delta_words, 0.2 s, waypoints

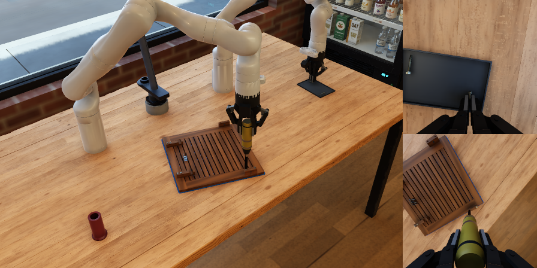R 116 795 1066, 2 100 1, 97 -2 -26, 33. L 485 982 1703, 0 100 0, -67 0 74, 2. Camera 1770, -2 61 80, 100 4 0

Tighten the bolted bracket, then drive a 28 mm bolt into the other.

R right 0 close 10 L left 1 up 5 tipaway 0 close 1
